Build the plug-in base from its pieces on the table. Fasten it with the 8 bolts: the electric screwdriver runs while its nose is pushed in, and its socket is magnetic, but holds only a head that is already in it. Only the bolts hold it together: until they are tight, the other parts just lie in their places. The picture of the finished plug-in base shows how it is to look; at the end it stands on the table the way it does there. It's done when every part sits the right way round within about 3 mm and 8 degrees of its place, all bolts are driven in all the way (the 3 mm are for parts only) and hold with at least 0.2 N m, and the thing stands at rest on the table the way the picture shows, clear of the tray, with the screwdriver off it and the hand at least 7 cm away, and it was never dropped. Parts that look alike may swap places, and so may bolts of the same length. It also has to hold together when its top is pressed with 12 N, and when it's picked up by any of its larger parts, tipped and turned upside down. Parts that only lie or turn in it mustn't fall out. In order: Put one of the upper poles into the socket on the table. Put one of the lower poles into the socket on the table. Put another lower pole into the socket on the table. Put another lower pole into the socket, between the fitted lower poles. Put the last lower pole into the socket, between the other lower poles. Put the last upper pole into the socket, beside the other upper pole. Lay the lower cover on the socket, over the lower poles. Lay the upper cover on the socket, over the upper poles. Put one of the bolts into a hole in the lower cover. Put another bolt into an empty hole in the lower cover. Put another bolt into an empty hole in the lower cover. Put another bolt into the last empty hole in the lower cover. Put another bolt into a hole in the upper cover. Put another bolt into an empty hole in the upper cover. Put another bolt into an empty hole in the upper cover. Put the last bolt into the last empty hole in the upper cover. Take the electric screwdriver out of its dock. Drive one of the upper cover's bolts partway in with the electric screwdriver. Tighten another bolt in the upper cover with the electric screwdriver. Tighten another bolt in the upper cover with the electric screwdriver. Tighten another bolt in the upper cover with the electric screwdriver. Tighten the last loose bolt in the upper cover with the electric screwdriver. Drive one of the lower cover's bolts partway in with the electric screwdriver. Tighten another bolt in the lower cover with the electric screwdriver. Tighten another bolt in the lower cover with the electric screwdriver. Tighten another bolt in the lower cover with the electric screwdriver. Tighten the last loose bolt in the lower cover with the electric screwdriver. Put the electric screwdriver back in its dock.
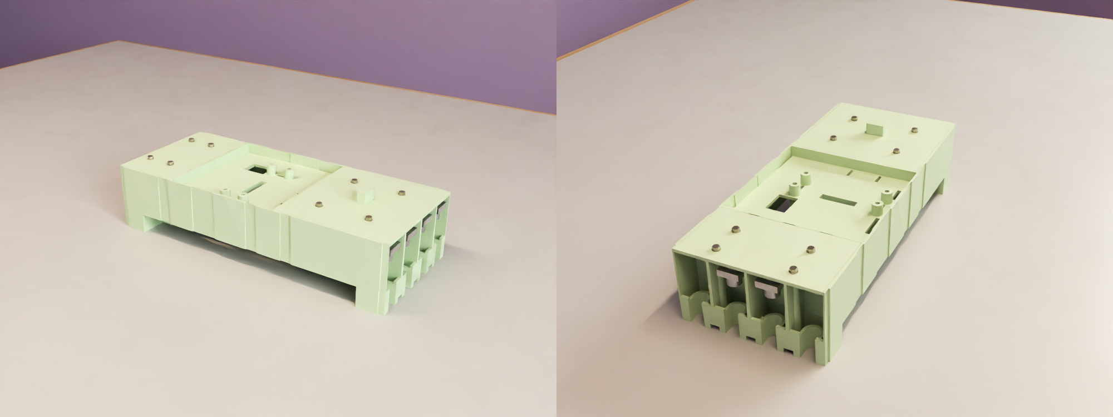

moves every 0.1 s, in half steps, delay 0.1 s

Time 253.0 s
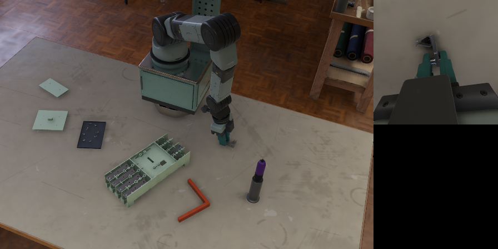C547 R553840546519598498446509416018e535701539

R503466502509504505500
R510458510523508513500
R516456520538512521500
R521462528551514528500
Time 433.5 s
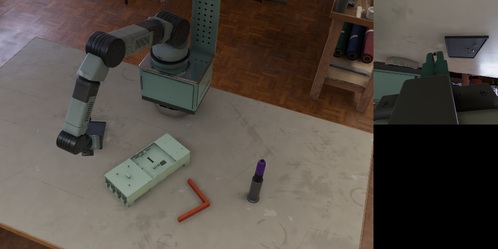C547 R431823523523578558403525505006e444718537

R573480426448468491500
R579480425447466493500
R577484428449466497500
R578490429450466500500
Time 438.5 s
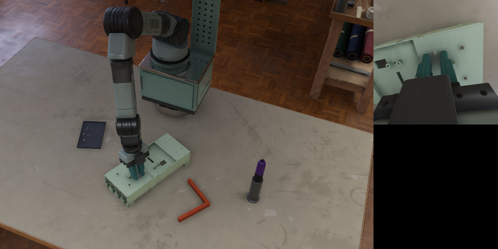C547 R469823487511598486426498433020e459696540

hold
hold
hold
hold
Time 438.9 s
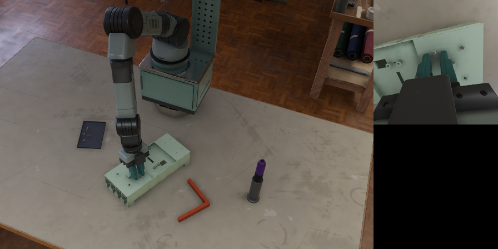C547 R469823487511598486426498433020e459696540

hold
hold
hold
hold
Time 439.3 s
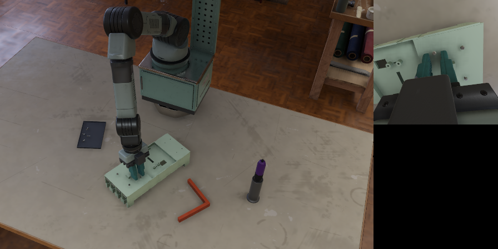C547 R469823487511598486426498433020e459696540

hold
hold
hold
hold
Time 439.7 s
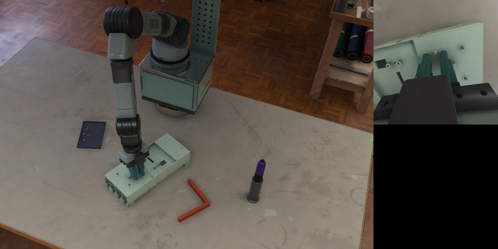C547 R469823487511598486426498433020e459696540

hold
hold
hold
hold
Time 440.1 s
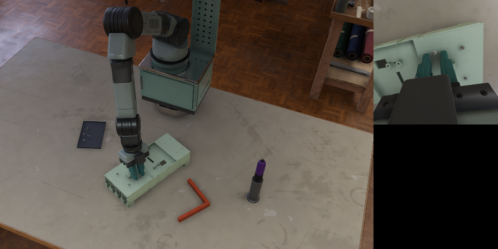C547 R469823487511598486426498433020e459696540

hold
hold
hold
hold
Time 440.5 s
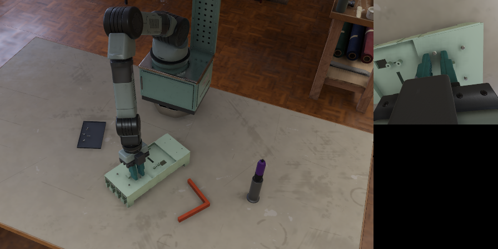C547 R469823487511598486426498433020e459696540

hold
hold
hold
hold
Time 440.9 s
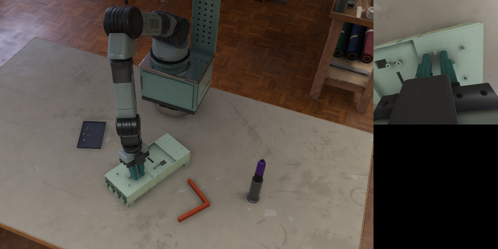C547 R469823487511598486426498433020e459696540

hold
hold
hold
hold
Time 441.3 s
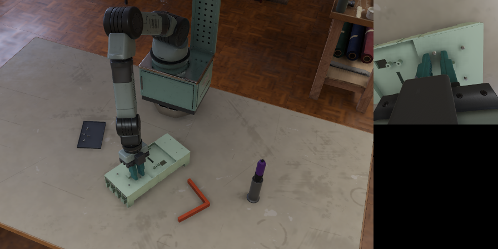C547 R469823487511598486426498433020e459696540

hold
hold
hold
hold
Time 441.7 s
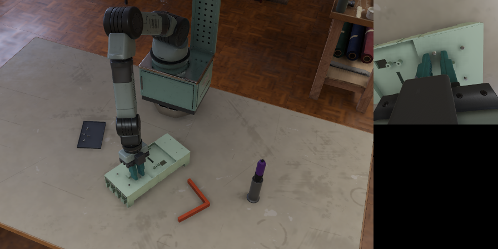C547 R469823487511598486426498433020e459696540

hold
hold
hold
hold
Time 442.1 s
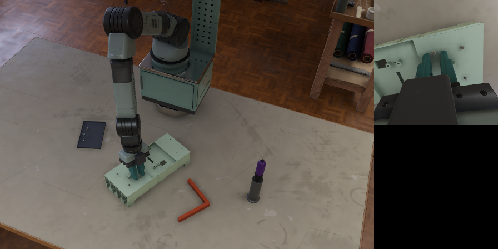C547 R469823487511598486426498433020e459696540

hold
hold
hold
hold
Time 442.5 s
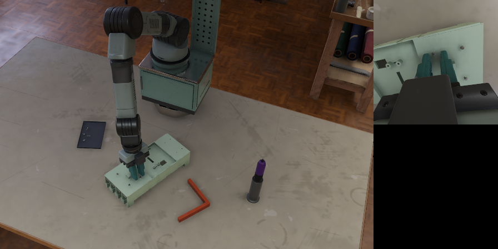C547 R469823487511598486426498433020e459696540

hold
hold
hold
hold
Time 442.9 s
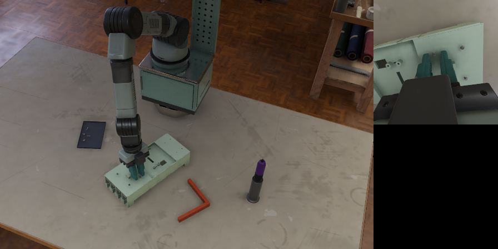C547 R469823487511598486426498433020e459696540

hold
hold
hold
R502500501
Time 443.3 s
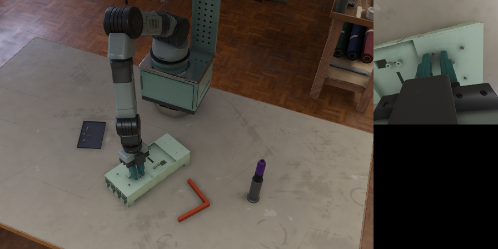C547 R469823487511598486426498433020e459696540

R499496502
R494484506501502498500
R483472511503506499505
R462468522503516499500
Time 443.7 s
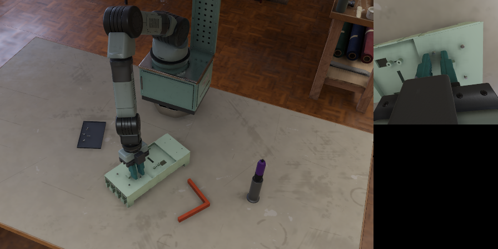C547 R469822488511598486425499433020e458695540

R441474536505526498500
R420488549508536498500
R415498558508540498497
R413502566507542499500
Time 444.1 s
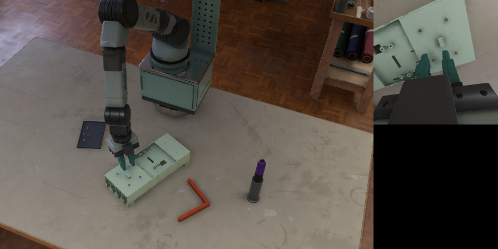C547 R457817495510599488415502447025e454691547

R418504569507542499500
R421506575507544499500
R428510579507544499500
R429514582507544499500
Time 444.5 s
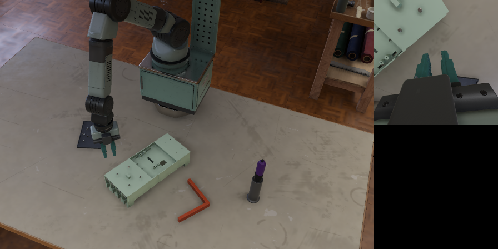C547 R440817509507599491403505476022e447689555

R432516586509544500500
R440518590509546500500
R448520593506546501500
R452522595506546501500
